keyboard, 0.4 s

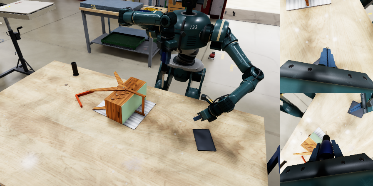R 137 486 914, 1 100 1, 50 0 -87, 35. L 323 771 770, -43 82 37, 78 14 60, 2. Base. Camera 860, 1 61 79, 100 -1 0

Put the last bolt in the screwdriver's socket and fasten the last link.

R> d49 f3 s23 x33 L> a25 r19 w34 i11 q6 j10 x1
